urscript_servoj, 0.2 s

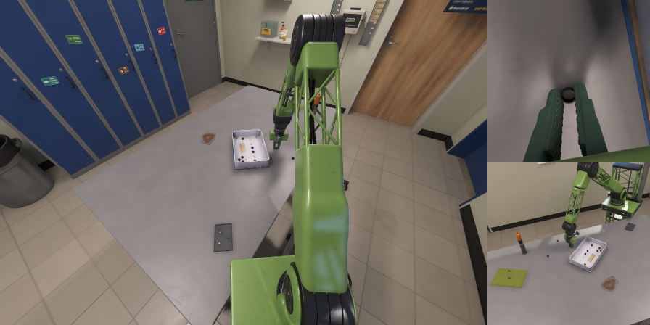R joints 6 47 106 0 27 0, 842 -84 7, 0 0 -100, 10 99 0, 15. Torso joints 582. Base. Head -4 46. Camera 21 189 745, 69 -5 -72, -7 -100 0
servoj([0.1060, 0.8221, 1.8512, -0.0071, 0.4676, -0.0033])
rq_move(217)
set_torso([0.582])
set_base([0.000, 0.000, 0.0000])
set_head([-0.0693, 0.8026])

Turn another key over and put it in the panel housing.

servoj([0.0956, 0.7859, 1.8472, -0.0083, 0.5204, -0.0049])
rq_move(236)
